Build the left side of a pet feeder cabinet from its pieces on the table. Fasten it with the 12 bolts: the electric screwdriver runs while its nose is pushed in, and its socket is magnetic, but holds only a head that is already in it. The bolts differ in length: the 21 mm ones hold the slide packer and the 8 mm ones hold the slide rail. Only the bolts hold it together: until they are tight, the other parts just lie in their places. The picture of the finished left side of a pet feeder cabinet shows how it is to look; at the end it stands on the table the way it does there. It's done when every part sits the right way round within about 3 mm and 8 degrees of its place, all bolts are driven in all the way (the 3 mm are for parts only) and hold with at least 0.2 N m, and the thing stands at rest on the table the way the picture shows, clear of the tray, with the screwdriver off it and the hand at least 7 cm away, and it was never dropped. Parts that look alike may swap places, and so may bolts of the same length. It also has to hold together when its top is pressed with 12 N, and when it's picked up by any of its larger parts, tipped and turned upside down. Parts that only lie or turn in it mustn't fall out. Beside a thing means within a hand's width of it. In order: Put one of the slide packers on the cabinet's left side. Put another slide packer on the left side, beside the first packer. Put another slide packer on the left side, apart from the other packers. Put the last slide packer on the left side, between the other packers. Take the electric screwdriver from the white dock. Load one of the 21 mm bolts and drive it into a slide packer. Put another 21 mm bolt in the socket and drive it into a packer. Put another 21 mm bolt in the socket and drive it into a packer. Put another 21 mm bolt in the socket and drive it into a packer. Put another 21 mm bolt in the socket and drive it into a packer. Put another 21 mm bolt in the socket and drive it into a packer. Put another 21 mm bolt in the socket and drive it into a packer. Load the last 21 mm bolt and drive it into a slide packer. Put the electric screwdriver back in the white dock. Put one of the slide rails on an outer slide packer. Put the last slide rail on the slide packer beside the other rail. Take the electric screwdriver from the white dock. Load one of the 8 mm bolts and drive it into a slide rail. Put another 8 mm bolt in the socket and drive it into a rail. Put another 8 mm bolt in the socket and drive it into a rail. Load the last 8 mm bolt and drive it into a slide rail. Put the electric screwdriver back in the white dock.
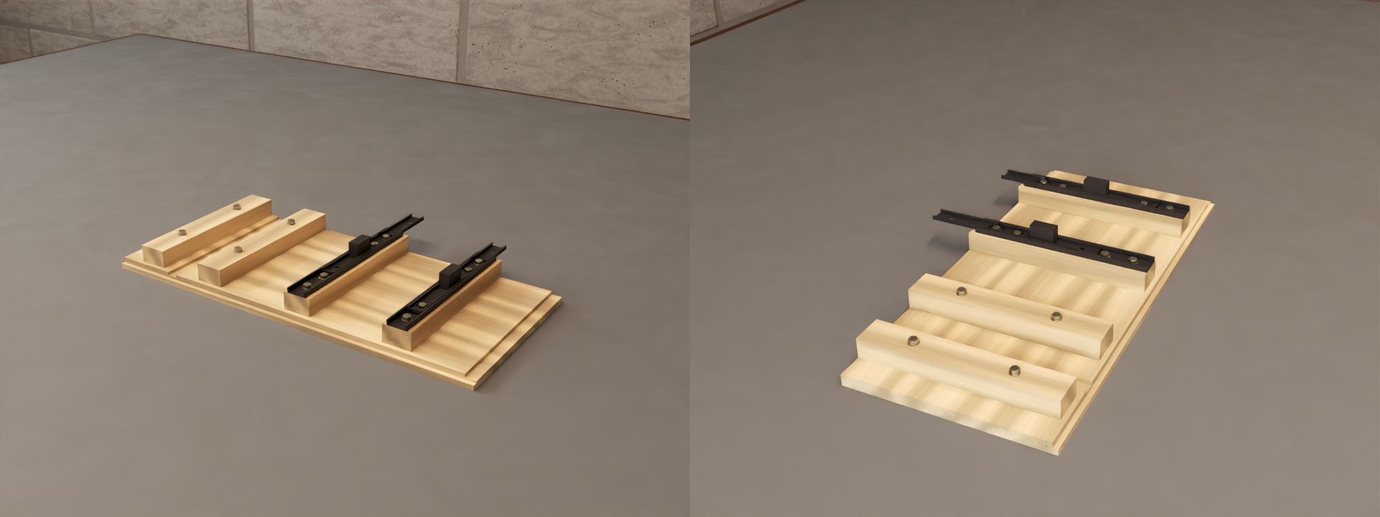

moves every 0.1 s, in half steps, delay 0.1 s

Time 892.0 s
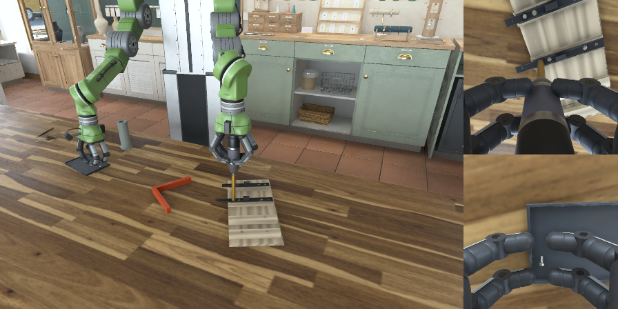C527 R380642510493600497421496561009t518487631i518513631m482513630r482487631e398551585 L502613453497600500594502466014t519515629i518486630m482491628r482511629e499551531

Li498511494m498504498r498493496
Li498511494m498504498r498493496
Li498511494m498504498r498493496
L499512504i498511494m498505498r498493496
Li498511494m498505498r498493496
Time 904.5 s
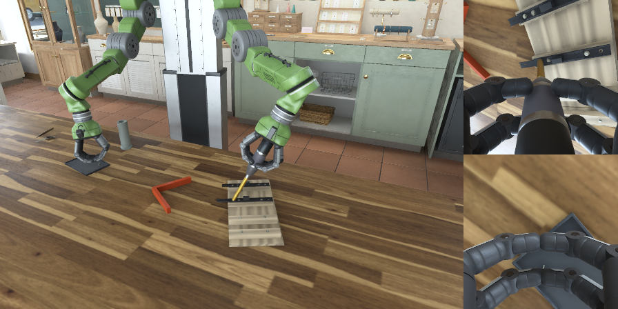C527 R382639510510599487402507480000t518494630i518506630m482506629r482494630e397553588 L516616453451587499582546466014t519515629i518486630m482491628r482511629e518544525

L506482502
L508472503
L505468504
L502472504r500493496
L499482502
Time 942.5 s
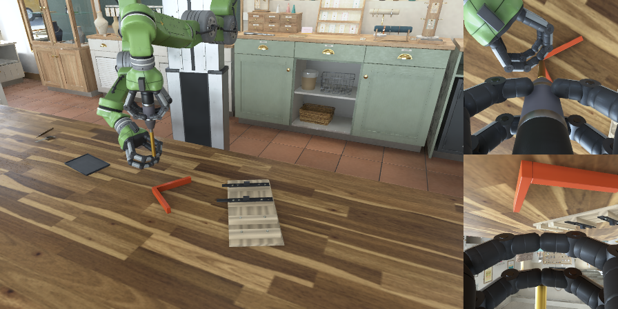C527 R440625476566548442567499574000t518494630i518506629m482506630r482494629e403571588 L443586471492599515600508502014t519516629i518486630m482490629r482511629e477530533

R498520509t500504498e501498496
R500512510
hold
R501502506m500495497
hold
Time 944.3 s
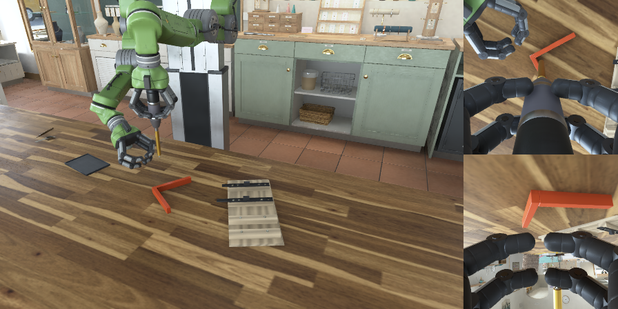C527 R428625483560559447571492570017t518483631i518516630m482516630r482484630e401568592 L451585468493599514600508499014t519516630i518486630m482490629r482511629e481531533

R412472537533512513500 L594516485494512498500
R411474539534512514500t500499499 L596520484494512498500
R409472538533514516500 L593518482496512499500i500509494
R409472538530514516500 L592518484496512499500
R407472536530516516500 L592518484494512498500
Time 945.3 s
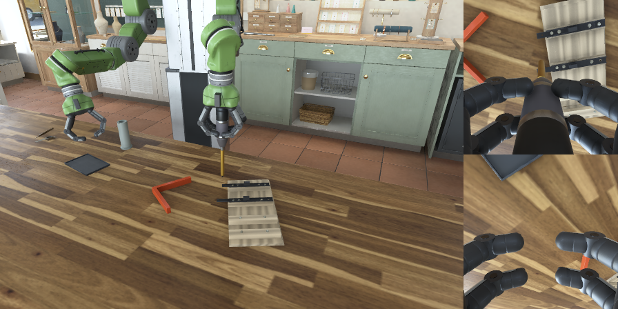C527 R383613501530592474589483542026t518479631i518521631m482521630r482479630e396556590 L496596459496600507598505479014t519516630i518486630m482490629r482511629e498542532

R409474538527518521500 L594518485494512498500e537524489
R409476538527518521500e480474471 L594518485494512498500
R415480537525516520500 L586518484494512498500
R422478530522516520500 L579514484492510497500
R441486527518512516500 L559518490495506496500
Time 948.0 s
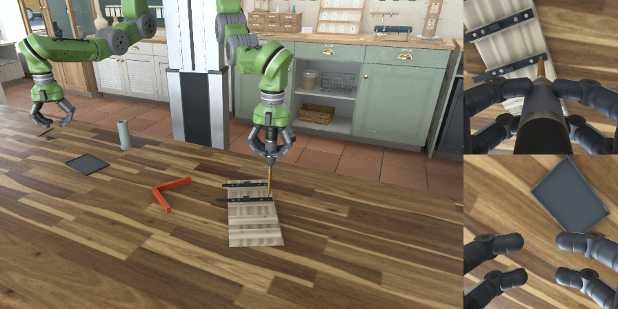C527 R352606513503600498598497519026t518479631i518521631m482521630r482479630e389548582 L527608452499600502594502466014t519516629i518486630m482490629r482511630e511548527

L499508504i499508495m499502499r499497499
L499506504i499508495m499502498r499497498
L499504504i499508495m499502498r499497498
L499502504i499508495m499502498r499497498
L499502504i499508495m499502499r499497499
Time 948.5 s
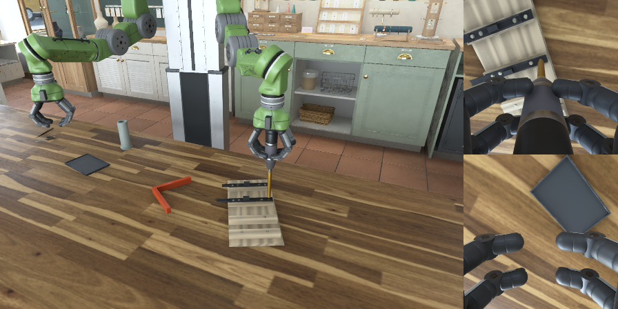C527 R352606513503600498598497519026t518479631i518521631m482521630r482479630e389548582 L527610453499600502594502466014t519516629i518486630m482490629r482511629e511549528

L498502503i499508495m499502499r499497499
L499500502i499508495m499502499r499497499
L499500502i499508495m499502499r499497499
L500500503i499508495m499502499r499497499
L500502503i499508495m499502498r499497498
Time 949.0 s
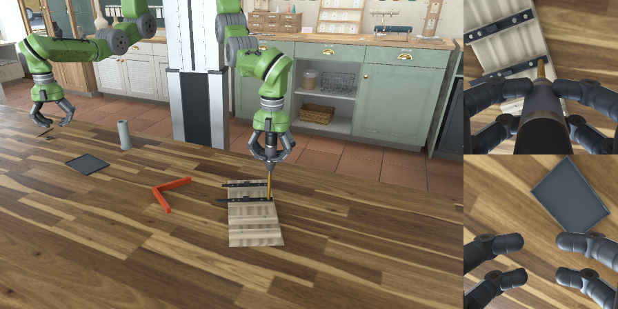C527 R352606513503600498598497519026t518479631i518521631m482521630r482479630e389548582 L527611453499600502594502466014t519516629i518486630m482490629r482511630e511550528

L500502503i499508495m499502498r499497498
L498504503i499508495m499502498r499497498
L498506503i499508496m499503499r499497499
L500496503i499508496m499503499r499497499
Li499508496m499503499r499497499
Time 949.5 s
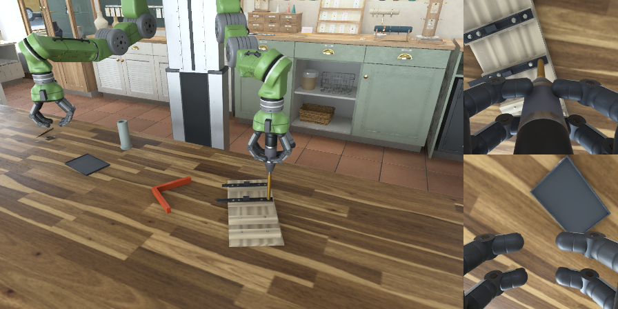C527 R352606514503600498598497519026t518479631i518521631m482521630r482479630e389548582 L527612453499600502594502466014t519516629i518486630m482490628r482510629e511550528

Li499508496m499502499r499497499
Li499508495m499502498r499497498
Li499508495m499502498r499497498
Li499508495m499503498r499497498
L498496503i499509495m499503498r499496498
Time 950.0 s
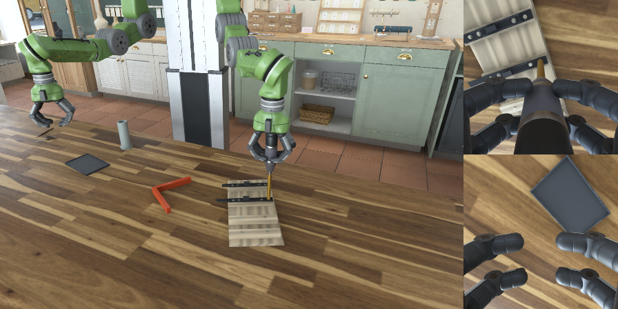C527 R352606514503600498598497519026t518479631i518521631m482521630r482479630e389548582 L527612453499600502594502466014t519516629i518486630m482490628r482510629e511550528

L498500503t500494496i499511494m499505497r499494497
L498506503i499511494m499505497r499494497
L498508503i499511494m499505497r499494497
L498508503i499511494m499505497r499494497
L499508504i499511494m499505497r499494497
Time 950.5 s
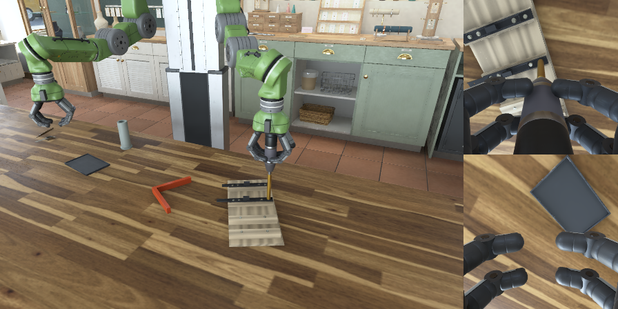C527 R352606514503600498598497519026t518479631i518521631m482521630r482479630e389548582 L527612453499600502594502466014t519516629i518486630m482490628r482511629e511550528

L500510503i499511494m499505497r499494497
L500510503i499511495m499505498r499494497
L499510504i499511495m499505498r499494497
Li499511495m499505498r499494497
L499510504i499511495m499505498r499494497
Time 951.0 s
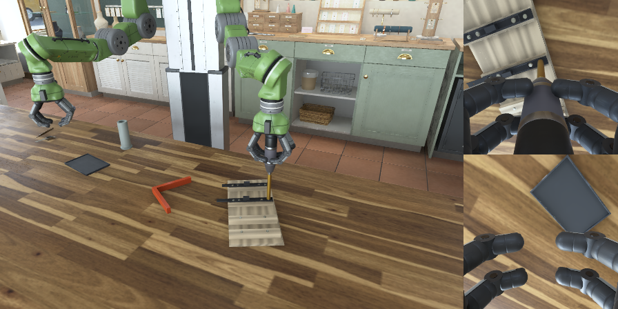C527 R352606514503600498598497519026t518479631i518521631m482521630r482479630e389548582 L527613453499600502594502466014t519516629i518486630m482491628r482511629e511550528

Li499511495m499505498r499494497
L499512504i499511495m499505498r499493497
Li499511495m499505498r499493497
Li499511495m499505498r499493497
L499512504i499511495m499505498r499493497
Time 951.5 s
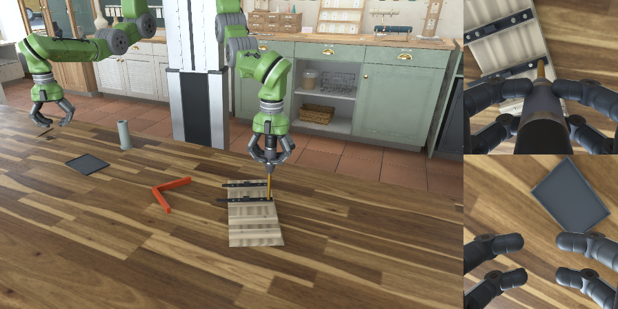C527 R352606514503600498598497519026t518479631i518521631m482521630r482479630e389548582 L527613453499600502594502466014t519516629i518486629m482491628r482511629e511550528

Li499511495m499505498r499493497
Li499511495m499505497r499493497
Li499511495m499505497r499493497
Li499511495m499505497r499493497
Li499511495m499505498r499493497
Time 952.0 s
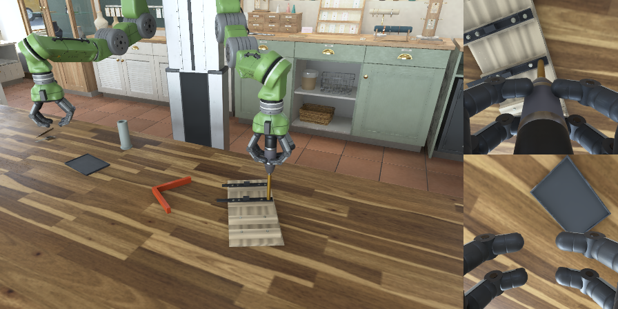C527 R352606514503600498598497519026t518479631i518521631m482521630r482479630e389548582 L527613453499600502594502466014t519516629i518486629m482491628r482511629e511550528

Li499511495m499505498r499493497e499484502
L499512504i499511495m499505497r499493497
Li499511495m499505497r499493497
L499514504i499511495m499505497r499493497
Lt500494497i499511495m499505497r499493497
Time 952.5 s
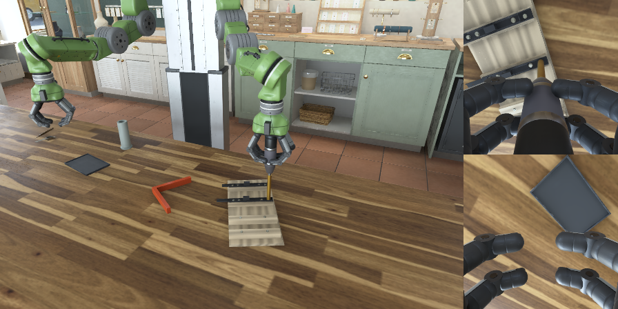C527 R352606514503600498598497519026t518479631i518521631m482521630r482479630e389547582 L527614453499600502594502466014t519516629i518486629m482491628r482510629e511548528

L499514504i499511495m499505497r499493496
Li499511495m499505497r499493496
Li499511495m499505497r499493496
Li499511495m499505497r499493496
Li499511495m499505497r499493496
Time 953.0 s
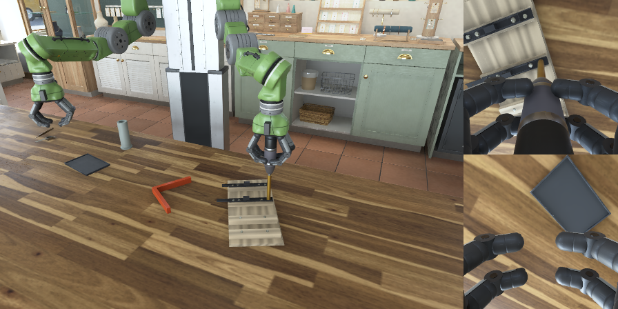C527 R352606514503600498598497519026t518479631i518521631m482521630r482479630e389547582 L527614453499600502594502466014t519516629i518486629m482491628r482511629e511548528

L499514504i499511495m499505497r499493496
Li499511495m499505497r499493496
Li499511495m499505498r499493497
Li499511495m499504498r499493497
Li499511495m499505498r499493497
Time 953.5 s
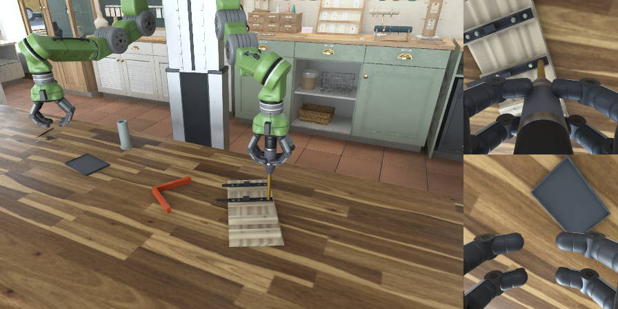C527 R352606514503600498598497519026t518479631i518521631m482521630r482479630e389547582 L527614453499600502594502466014t519515628i518486629m482491628r482511629e511548528

Li499511495m499505498r499493497
Li499511495m499505498r499493497
Li499511495m499505498r499493497
Li499511495m499505498r499493497
Li499511495m499505498r499493497
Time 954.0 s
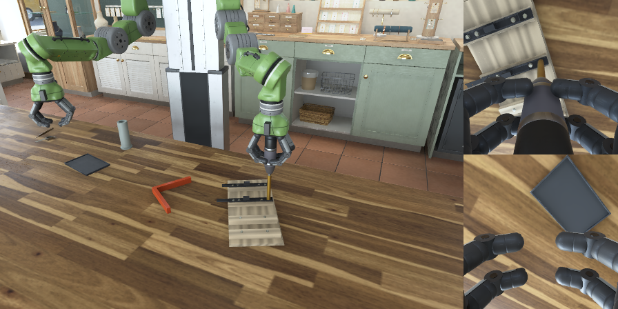C527 R352606514503600498598497519026t518479631i518521631m482521630r482479630e389547582 L527614453499600502594502466014t519515628i518486629m482491628r482511629e511548528

Li499511495m499505498r499493497
Li499511495m499505498r499493497
Li499511495m499505498r499493497
Li499511495m499505498r499493497
Li499511495m499505498r499493497
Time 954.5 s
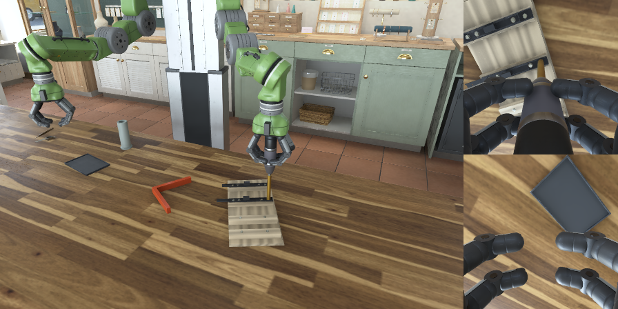C527 R352606514503600498598497519026t518479631i518521631m482521630r482479630e389547582 L527614453499600502594502466014t519515629i518486629m482491628r482511629e511548528

Li499511495m499505498r499493497
Li499511495m499505498r499493496
Li499511495m499505498r499493496
L501510506i499511495m499505498r499493496
L501506506t500495498i499511495m499505498r499493496
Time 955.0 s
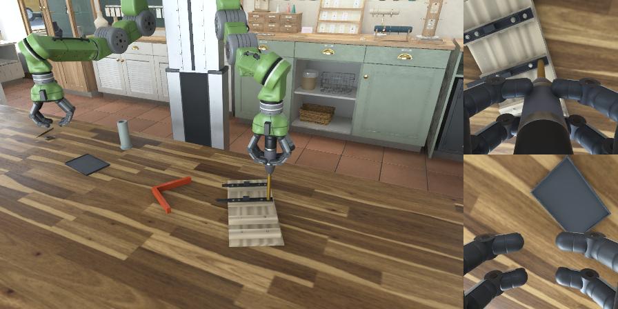C527 R352606514503600498598497519026t518479631i518521631m482521630r482479630e389547582 L527614453499600502594502466014t519515629i518486629m482491628r482511629e511548528

L508502506498500506500i499511495m499505498r499493497
L515500510496500515500i499511495m499505498r499493497
L526502513493500522500i499511495m499504498r499493496
L533504513492500527500i499511495m499504498r499492496
L537508514492500529500i499511495m499504498r499492496
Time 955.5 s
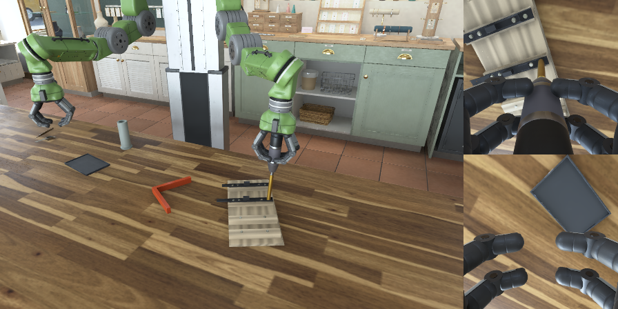C527 R352606514503600498598497519026t518479631i518521631m482521630r482479630e389547582 L530613454488599498593510466013t519515629i518486630m482491628r482511629e514548530

L536510513492500529500i499511494m499504497r499492495
L536512513492500529500i499511494m499505497r499493496
L534512512492500529500i499511494m499505497r499493496
L531514512490500528500i499511494m499505497r499493496
L527514511491500524500i499511494m499504497r499493496
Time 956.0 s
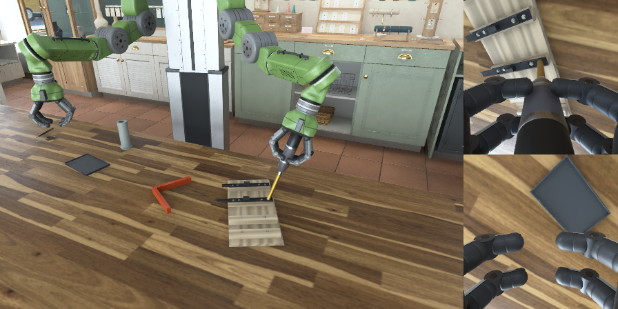C527 R352606514503600498598497519026t518479631i518521631m482521630r482479630e389547582 L539615456461592491587534464013t519515629i518486630m482491628r482511629e528546531

L518508509495500516500i499511494m499504497r499493496
L509498507498500509500i499511494m499504497r499493496
L505488507i499511494m499504498r499493496
L505476504i499511494m499504498r499493496
L505468504i499511494m499504498r499493496
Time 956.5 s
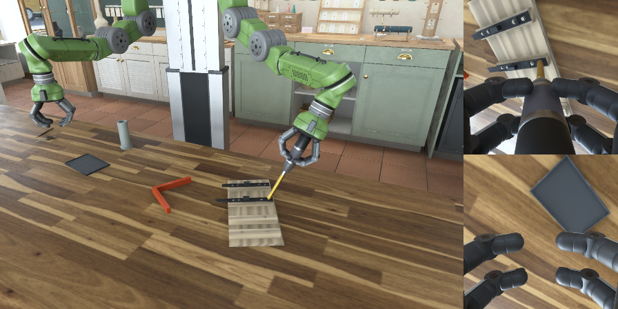C527 R353606513503600499598497519026t518479631i518521631m482521630r482479630e389547582 L542615457453588489584540463013t519515629i518486630m482491628r482511629e532545531

L503466505i499511494m499504498r499493496
L501476506i499511494m499504498r499493496
L500486503i499511494m499504498r499492496
Li499511494m499504498r499492496
Li499511494m499504498r499492496
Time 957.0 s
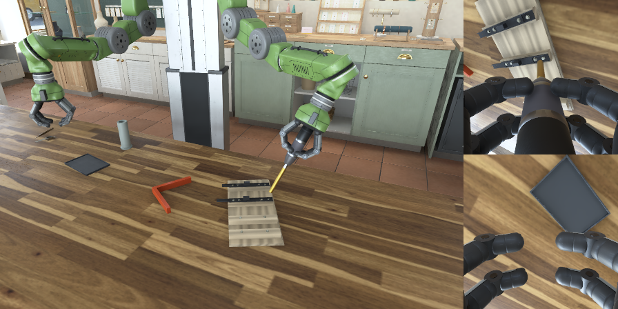C527 R353606514503600498598497519026t518479631i518521631m482521630r482479630e389547582 L542609458454588489584540463013t519515629i518486630m482492628r482511629e532544531

Li499511494m499504498r499492496
L498496503i499511494m499504498r499492496
Li499511494m499504498r499492496
Li499511494m499504498r499492496
Li499511494m499504498r499492496
Li499511494m499504498r499492496
Li499511494m499504498r499492496
Li499511493m499504497r499492495
Li499511493m499504497r499492495
Li499511493m499504497r499492495
Li499511494m499503498r499492496
